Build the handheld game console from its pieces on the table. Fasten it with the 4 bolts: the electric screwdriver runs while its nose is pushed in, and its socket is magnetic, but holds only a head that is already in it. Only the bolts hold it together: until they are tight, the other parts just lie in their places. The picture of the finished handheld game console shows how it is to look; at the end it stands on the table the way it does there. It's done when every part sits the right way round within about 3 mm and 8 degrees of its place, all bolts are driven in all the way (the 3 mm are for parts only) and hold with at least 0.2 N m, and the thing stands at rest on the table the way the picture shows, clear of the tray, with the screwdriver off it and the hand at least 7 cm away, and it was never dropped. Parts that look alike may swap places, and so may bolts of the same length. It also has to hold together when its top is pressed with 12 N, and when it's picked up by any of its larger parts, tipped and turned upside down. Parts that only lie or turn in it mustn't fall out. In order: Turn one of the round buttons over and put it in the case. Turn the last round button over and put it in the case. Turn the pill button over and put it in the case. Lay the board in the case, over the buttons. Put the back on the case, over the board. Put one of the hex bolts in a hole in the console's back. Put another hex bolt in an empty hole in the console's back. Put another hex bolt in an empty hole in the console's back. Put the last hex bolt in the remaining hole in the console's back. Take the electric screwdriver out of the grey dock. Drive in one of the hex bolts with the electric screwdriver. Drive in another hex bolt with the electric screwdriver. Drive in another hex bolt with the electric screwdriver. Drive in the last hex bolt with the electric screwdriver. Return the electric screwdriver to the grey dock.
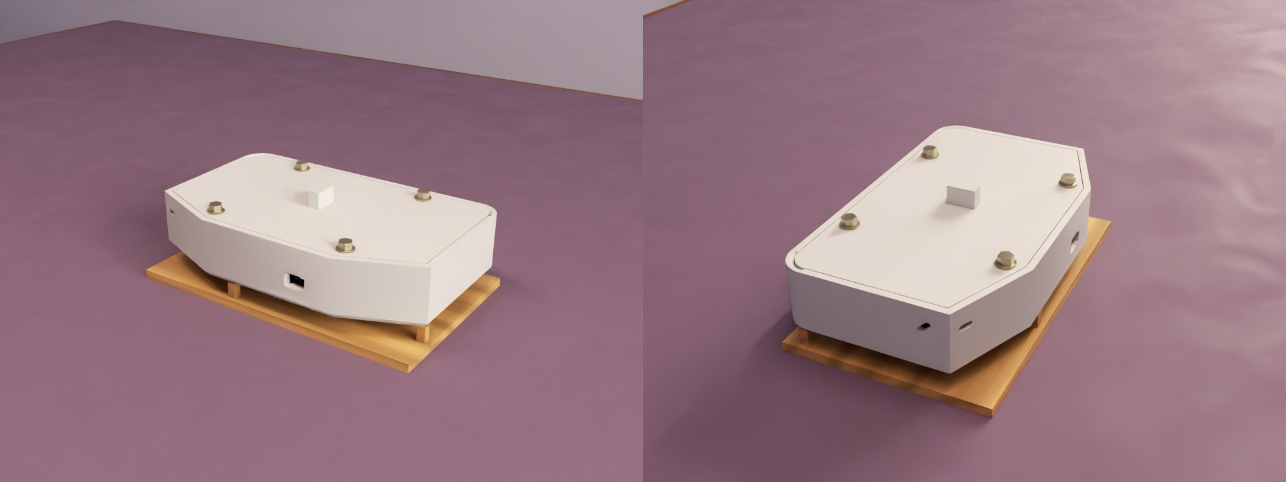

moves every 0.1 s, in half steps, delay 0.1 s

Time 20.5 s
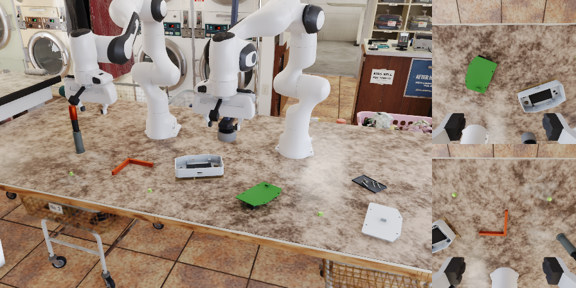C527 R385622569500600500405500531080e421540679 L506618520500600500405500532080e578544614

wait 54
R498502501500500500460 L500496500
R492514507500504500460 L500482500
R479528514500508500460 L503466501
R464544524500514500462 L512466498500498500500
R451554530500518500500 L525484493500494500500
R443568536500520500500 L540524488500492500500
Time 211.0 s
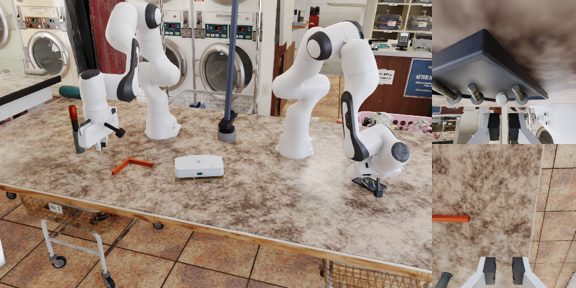C527 R391656560500600500466500406017e416547661 L657698571498574567400500497009e610561584

L501516502
L500510500
hold
hold
L500500500500500500491
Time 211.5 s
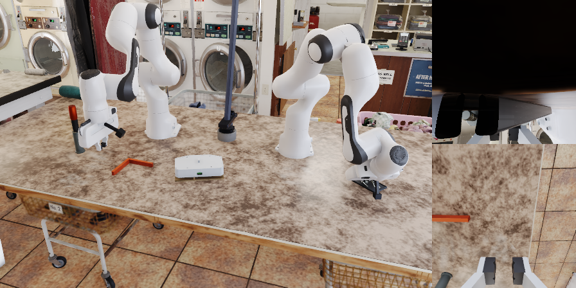C527 R391656560500600500466500406017e416547661 L657701571498574567400500497009e611562583

hold
hold
hold
hold
hold
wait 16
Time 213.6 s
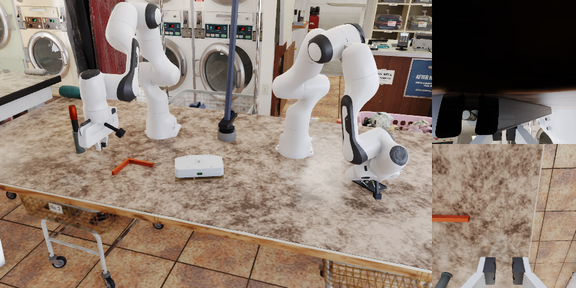C527 R391656560500600500466500406017e416547661 L657701571498574567400500497004e611562583

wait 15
L500496500
L501480497
L501462496
L495450493499504503500
L486448497498510507500
L469452496495522515500
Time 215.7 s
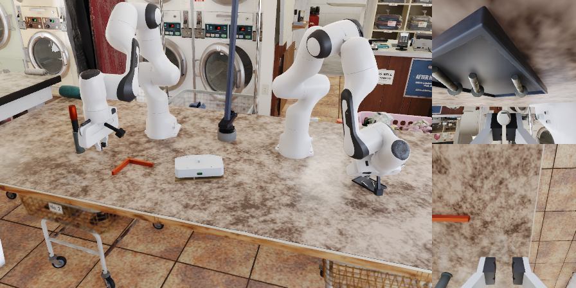C527 R391656560500600500466500406017e416547661 L656693570498575566400499499004e609556590

L451456494493532522500
L433456492491542527500
L425452491489550529500
L420446491488556532500
L420444491491560533500
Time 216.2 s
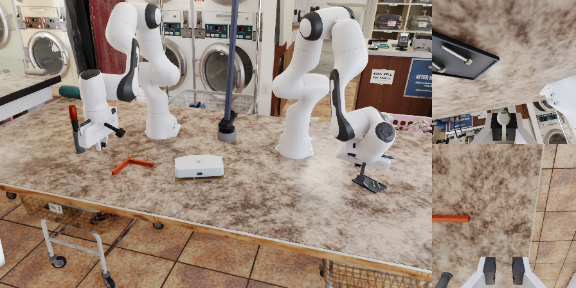C527 R391656560500600500466500406017e416547661 L640680569505580559409479536004e605544609

L422444490492560531500
L422448490492560531500
L421452488493560528500
L419456489495562527500
L421460486496564525500
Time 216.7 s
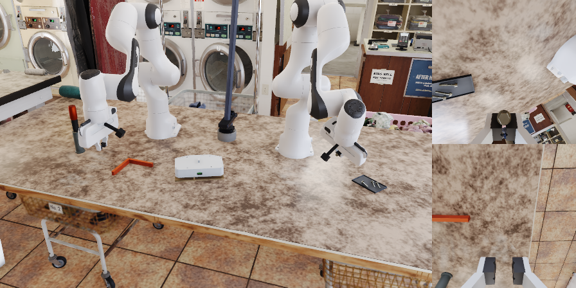C527 R391656560500600500466500406017e416547661 L620666566513587548452463580004e601539630

L422464485498564524500
L422468490499564522500
L421470494499564520500
L423474494500564517500
L425478493502562516500
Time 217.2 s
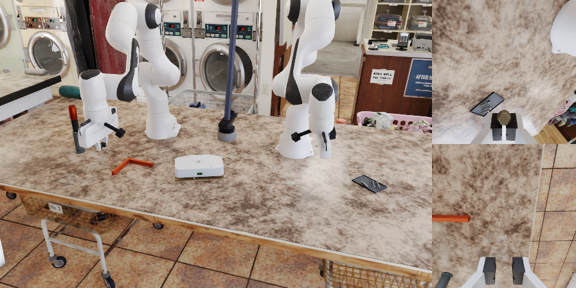C527 R391656560500600500466500406017e416547661 L601658564520591537508461592004e601538640

L428478494503564514500
L428478496503566514500
L425480497504566511500
L419486499505566509500
L417488505507566508500
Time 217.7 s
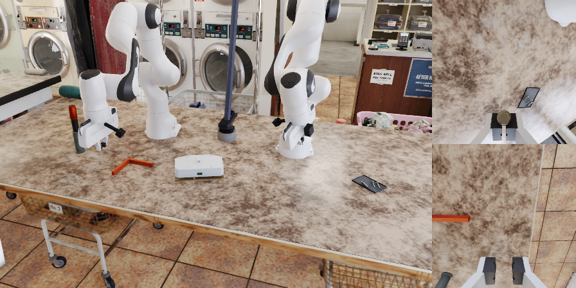C527 R391656560500600500466500406017e416547661 L579651562529593523568463563004e602538644

L418490508508566505500
L417494513510566503500
L418500515511566502500
L421502516513564500500
L420500514512562498500
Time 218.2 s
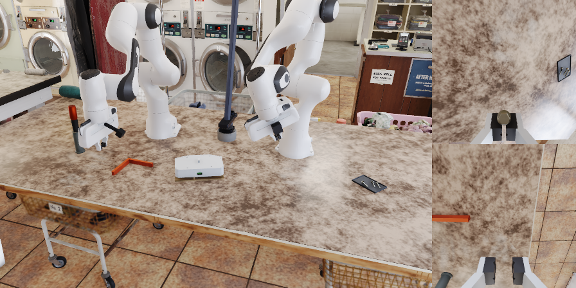C527 R391656560500600500466500406017e416547661 L557650565537592511592462507004e598538640

L416500515512562498500
L412502517514564497500
L409506524517564494500
L407510531517564489500
L404516539517564489500
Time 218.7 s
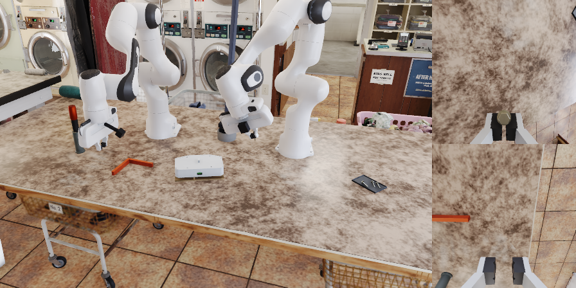C527 R391656560500600500466500406017e416547661 L534651571544590499577461449004e588539633

L401518544517562489500
L404518547519560487500
L406518547521558486500
L407524544520556484500
L406530540520554484500
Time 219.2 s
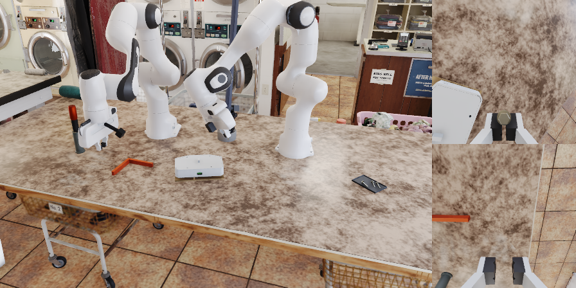C527 R391656560500600500466500406017e416547661 L510655581551585488536467413004e575542627

L405532543519552482500
L404530547519550482500
L406530553521548482500
L412530551520546480500
L421530547517542481500
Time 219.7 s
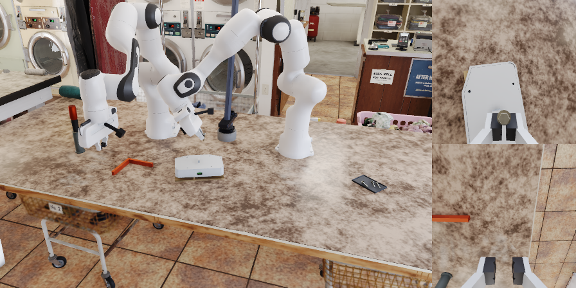C527 R391656560500600500466500406017e416547661 L485662594556580478486484402004e554553620

L434532541515534484500e437554503
L451540528511524490500
L466546517506514494500
L481552507503508497500
L490554502
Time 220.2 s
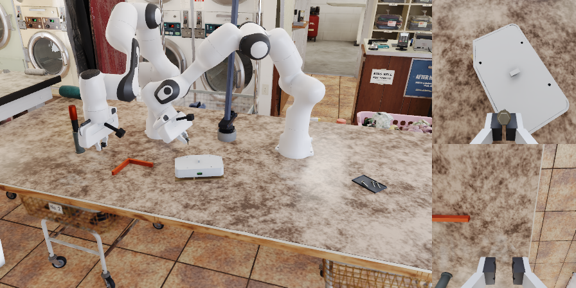C527 R391656560500600500466500406017e416547661 L469672603560575472458499409004e538567620

L497548499
L501534497
L502516499
hold
L500500500
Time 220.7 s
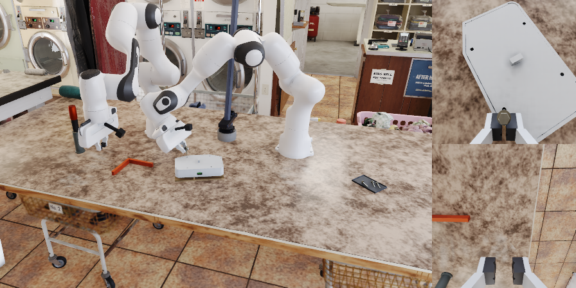C527 R391656560500600500466500406017e416547661 L468682603560575472457500410004e534572618

hold
hold
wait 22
L500506500
L500514500
L502518499499502498500
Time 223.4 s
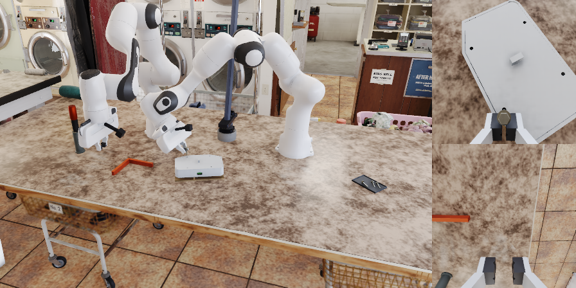C527 R391656560500600500466500406017e416547661 L468683603559575472457500410004e533572618

L502516499
L500510500498500501500
L500506500
L498504501500500500500
L497504503
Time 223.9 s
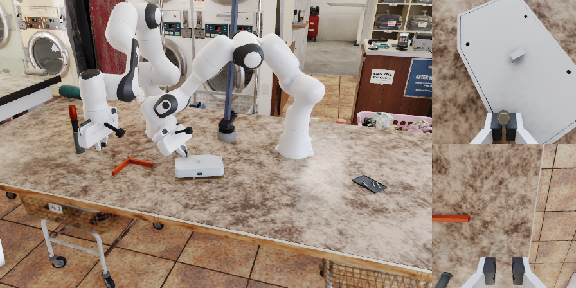C527 R391656560500600500466500406017e416547661 L468686603560575471457499410004e532574618

hold
L498500501
L499500498
hold
L501500497
L502500499
hold
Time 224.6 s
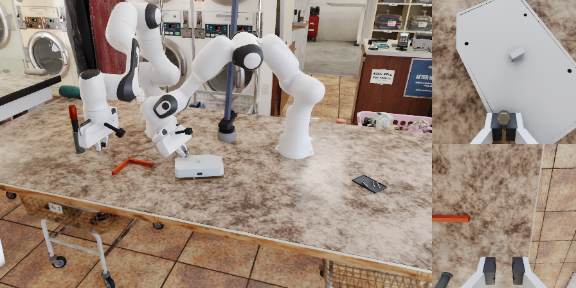C527 R391656560500600500466500406017e416547661 L468687603560575471457500410004e532575618

L503500501
L501500504
hold
L499498503
hold
L496500501
L496500499
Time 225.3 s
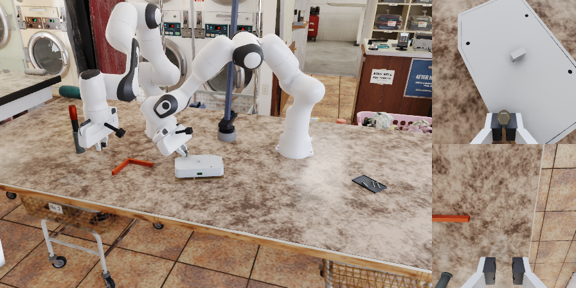C527 R391656560500600500466500406017e416547661 L468686603560575471457500410004e532575618

L500502500
L502502499
hold
hold
hold
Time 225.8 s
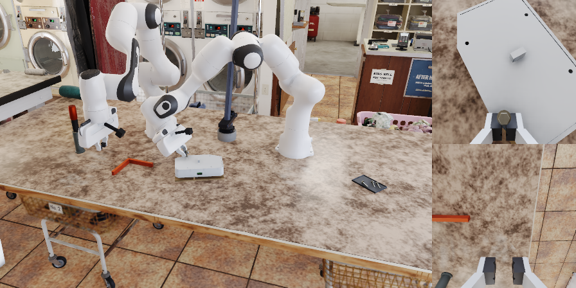C527 R391656560500600500466500406017e416547661 L468687603560575471457500410004e532575618

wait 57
L502502499500500500514
L502504499500500500508
hold
L500502500
hold
L496494499
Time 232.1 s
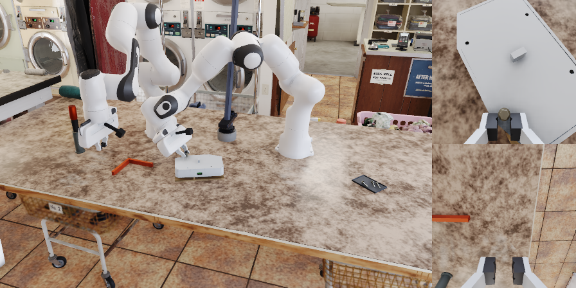C527 R391656560500600500466500406017e416547661 L468687603560575471457500410012e532575618

L491484503
L488470507
L486458507
L487442505
L485430505498498501503
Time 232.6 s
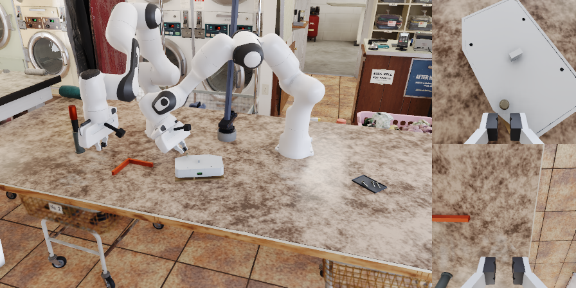C527 R391656560500600500466500406017e416547661 L466681604560575471457500410012e533573619

L497430491493492505500
L512440468486484509500
L532456442478472514496
L548470425471464519500
L557478416468460522500
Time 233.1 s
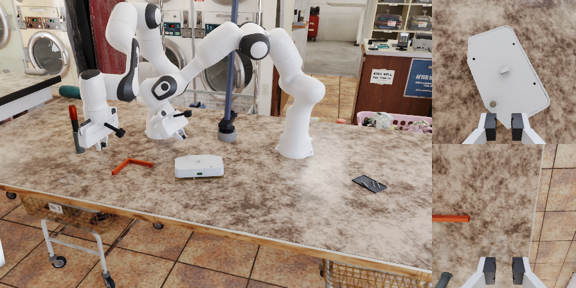C527 R391656560500600500466500406017e416547661 L469665596558576470472484405010e542562619

L560480413468460524500
L562478412468458524500
L562474414469458526500
L564474417471458525500
L570478417471456525500
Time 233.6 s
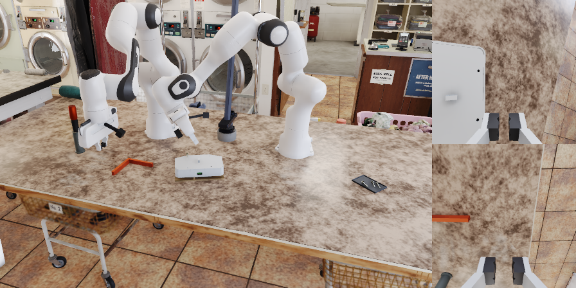C527 R391656560500600500466500406017e416547661 L485659573552579468515455412010e556552618

L573482419469456526500
L572478423470456528500
L574480429472454527500
L579484431472452527500
L585490435472452527500
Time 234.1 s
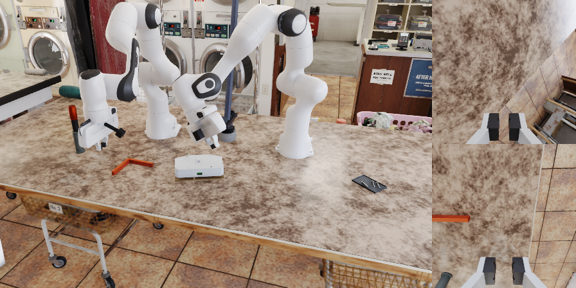C527 R391656560500600500466500406017e416547661 L505654553545583467560444443010e570545620

L590490436472452529500
L590492442474452528500
L587492447474454528500
L586492454475456526500
L587496458477456525500
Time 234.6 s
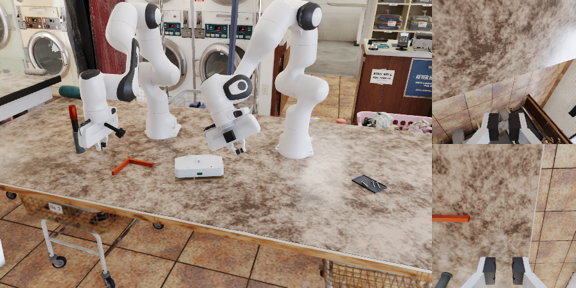C527 R391656560500600500466500406017e416547661 L528651537538585464589456491010e582541622

L589498459478454527500
L596498459479452529500
L600496464477450532500
L602500472477446532500
L604504477479446531500
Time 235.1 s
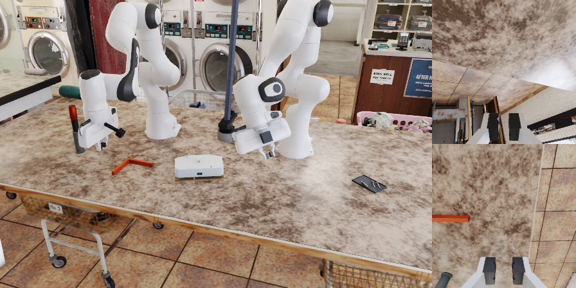C527 R391656560500600500466500406017e416547661 L553651527532587462591484540010e592539626

L606510481480446533500
L609512489480444533500
L611512496482444532500
L604510501484448531500
L595510504485452529500
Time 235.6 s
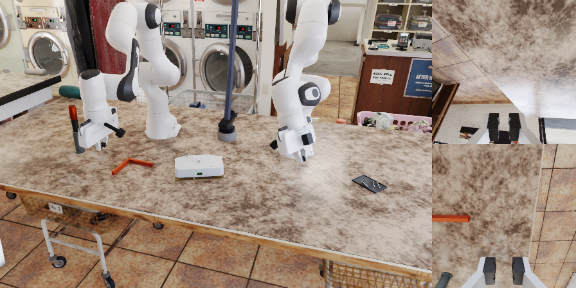C527 R391656560500600500466500406017e416547661 L579653524525588461562516576010e598539628

L593512509485452529500
L598514512486450531500
L602516517486448533500
L604518522489444534500
L603520527489444536500
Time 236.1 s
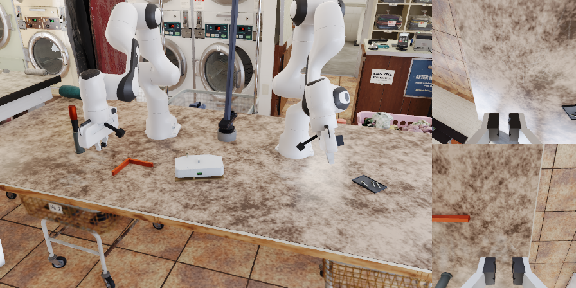C527 R391656560500600500466500406017e416547661 L607657527517589458507541591010e604539630

L599526528489444536500
L584524527490450531500
L566520523494460524500
L554514521496468518500
L552514520496470518500
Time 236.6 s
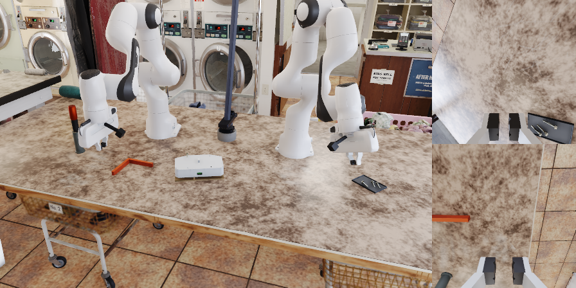C527 R391656560500600500466500406017e416547661 L629662534511590457455543579010e608540627

L556514525495468521500
L560520531495464523500
L560526538498462524500
L563530545497456527500
L573536556497448533500
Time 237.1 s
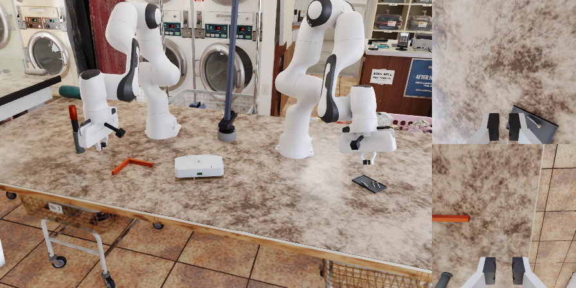C527 R391656560500600500466500406017e416547661 L645667542505590456425533557010e623542633

L575540560498444535500
L572538557498446535500
L561540546498454530500
L551544537500464523500
L533550522501476515500
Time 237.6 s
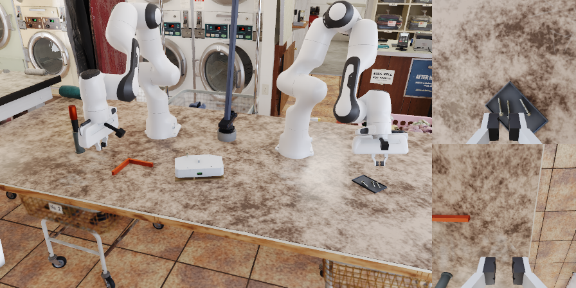C527 R391656560500600500466500406017e416547661 L663677556498589454401506515010e641551643

L519556512501486508500
L508552504
L501540502
L500522500
hold
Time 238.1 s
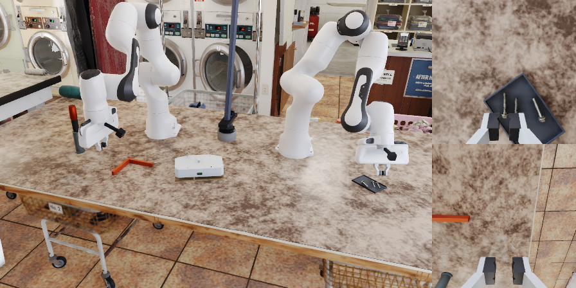C527 R391656560500600500466500406017e416547661 L667690559497589454400500506010e651559639

hold
hold
hold
hold
hold
hold
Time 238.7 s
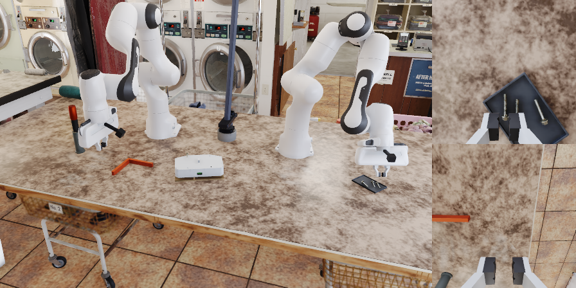C527 R391656560500600500466500406017e416547661 L667690559498589455400501506010e651558638

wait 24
L500512500
L502528499
L502536499
L503532501500498500500
L501524504
L499520504
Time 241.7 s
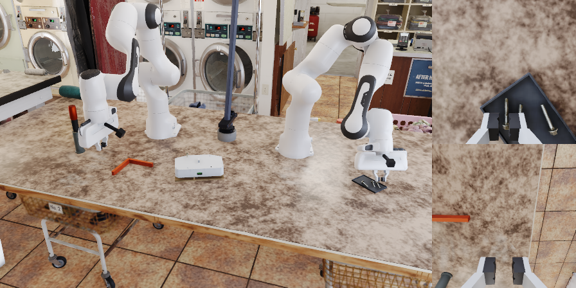C527 R391656560500600500466500406017e416547661 L668697559498589454400500506010e657564635

L498518501
L497516499
L497510499500500500490
hold
hold
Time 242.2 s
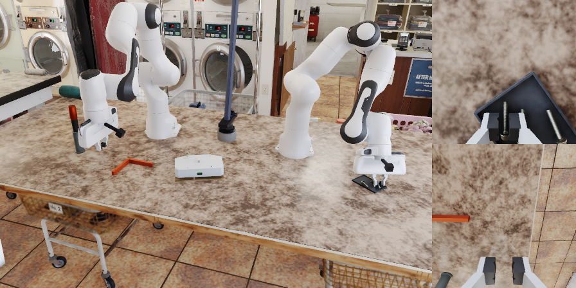C527 R391656560500600500466500406017e416547661 L667701559498589454400501506004e659567633

hold
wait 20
L500484500
L499466498
L496452495501500502500
L488448491501498504500
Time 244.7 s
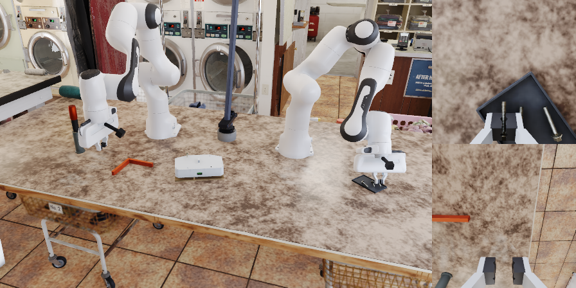C527 R391656560500600500466500406017e416547661 L667696559498589454400500505004e654562635

L473444484503496508500
L456442478504494511500
L439440467505490515500
L426438459507488519500
L420436454509488518500e424456502
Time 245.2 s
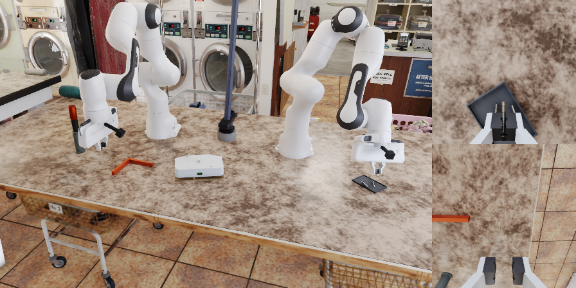C527 R391656560500600500466500406017e416547661 L656681553493590458400491498004e639550638

L418434455509488518500
L416432460509488520500
L416430467509488520500e452482543
L416428468509488520500
L414430467510486522500
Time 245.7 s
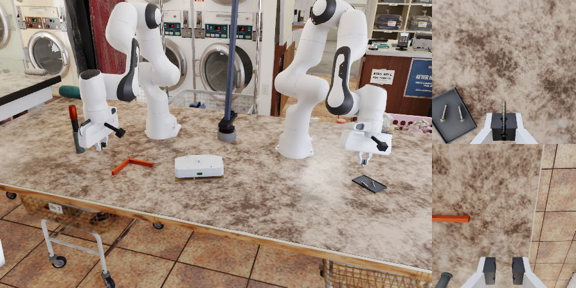C527 R391656560500600500466500406017e416547661 L634664543483592465405476483004e622542643

L410434469512486521500
L406440474512486521500
L401446480512484521500
L397450486512484521500
L397456490514486521500
